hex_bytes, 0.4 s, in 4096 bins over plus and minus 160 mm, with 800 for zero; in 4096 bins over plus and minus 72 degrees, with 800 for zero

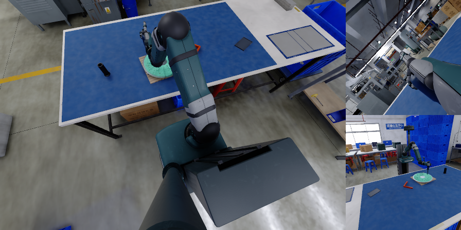R -228 491 741, -90 -7 44, 44 0 90, 0, tips 65 95 80, 22 46 78, 5 46 79. Base. Camera 733, 0 93 36, 100 0 0

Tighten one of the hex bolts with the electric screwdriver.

7998F57097BD7F1812FFF800800800800800800800800800800800800
